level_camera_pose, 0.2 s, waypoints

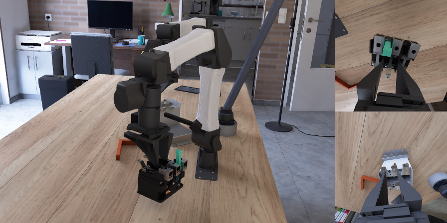R -34 392 1362, -6 100 -8, 85 9 52, 28. L -5 420 808, -2 100 -2, -57 -3 -82, 36. Camera 1302, 1 33 94, 100 -3 0
R492598591494600492585509552028 L499605452498600498443497418036

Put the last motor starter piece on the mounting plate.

R486595597493599487590512542028 L492604461498600499440498420026
